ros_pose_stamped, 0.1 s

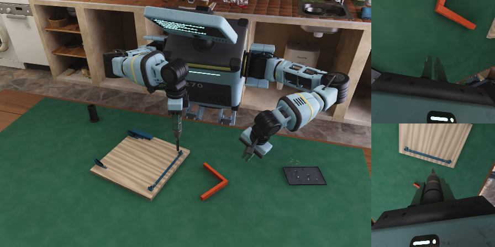R 516 -11 251, 0 -1 -100, -97 -26 1, 35. L 445 253 81, -14 -25 -96, -47 -83 29, 8. Base. Camera 1317 261 889, -76 -23 -60, -27 96 -1
right_pose: {position: {x: 0.5156, y: -0.0107, z: 0.2508}, orientation: {x: 0.793, y: -0.609, z: 0.001, w: 0.005}}
right_gripper: {position: 0.0351}
left_pose: {position: {x: 0.4448, y: 0.2526, z: 0.0807}, orientation: {x: 0.956, y: -0.253, z: -0.036, w: 0.143}}
left_gripper: {position: 0.0080}
base: {forward: 0.0000, left: 0.0000, turn_left: 0.000}

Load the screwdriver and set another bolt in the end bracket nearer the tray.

right_pose: {position: {x: 0.5153, y: -0.0105, z: 0.2527}, orientation: {x: 0.793, y: -0.609, z: 0.001, w: 0.004}}
right_gripper: {position: 0.0252}
left_pose: {position: {x: 0.4365, y: 0.3027, z: 0.0802}, orientation: {x: 0.981, y: -0.152, z: -0.042, w: 0.111}}
left_gripper: {position: 0.0090}
